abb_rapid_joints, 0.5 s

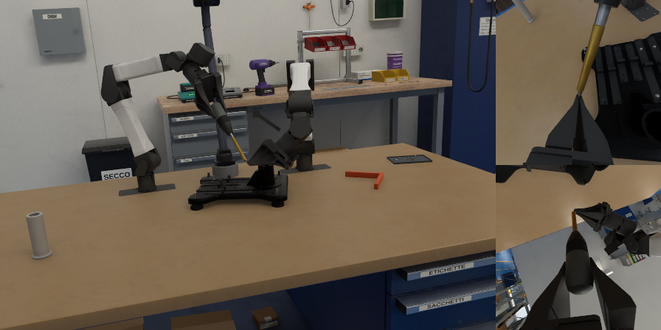R joints 60 -21 102 45 125 38, 285 -56 1043, 82 29 -49, -20 95 23, 37. L joints 21 24 90 51 45 79, 388 10 904, -8 -73 -68, -80 45 -39, 1. Camera 1686 -300 1251, -94 22 -26, 24 97 -6
T_ROB_R: MoveAbsJ [60.2,-20.6,102.0,45.5,124.6,38.2], vmax, fine, tool0;
T_ROB_R: g_MoveTo 37.4;
T_ROB_L: MoveAbsJ [21.2,23.9,89.6,51.2,44.9,79.4], vmax, fine, tool0;
T_ROB_L: g_MoveTo 1.4;

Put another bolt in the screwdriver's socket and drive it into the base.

T_ROB_R: g_MoveTo 27.4;
T_ROB_L: MoveAbsJ [21.5,24.0,89.8,50.5,44.9,79.7], vmax, fine, tool0;
T_ROB_L: g_MoveTo 0.0;
